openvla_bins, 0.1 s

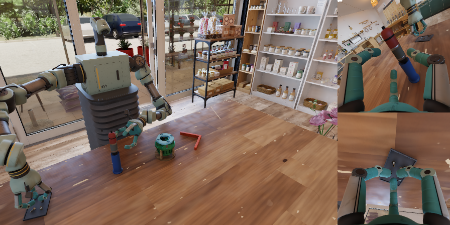R -509 340 775, 6 87 49, -98 14 -13, 14, tips 0 -15 133, 13 8 132, -13 7 132. L -219 126 948, -40 43 -81, -91 -18 36, 66, tips 0 41 147, 36 -20 147, -36 -21 147. Base. Camera 1460, -1 -89 -46

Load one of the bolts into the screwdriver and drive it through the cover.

128 128 128 128 128 128 24 128 128 128 128 128 128 128 128 128 125 130 124 128 128 128 120 128 128 128 128 128 128 128 128 128 128 128 128
